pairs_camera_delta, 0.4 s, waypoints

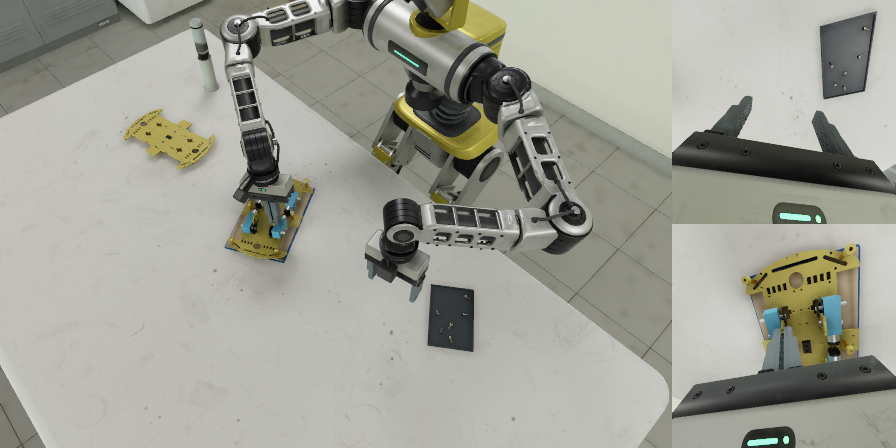R -146 -14 1274, 10 73 67, -95 -13 29, 2. L 114 119 1063, 1 60 80, 82 45 -35, 84. Base. Camera 1822, -1 -60 -80

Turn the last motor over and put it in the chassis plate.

R: position x=-2 y=+0 z=+2 rotation rx=+0.4 ry=-0.1 rz=+0.2 grip=-2 | L: position x=+0 y=+0 z=+0 | base forward=+0 left=+0 turn_left=+0.0
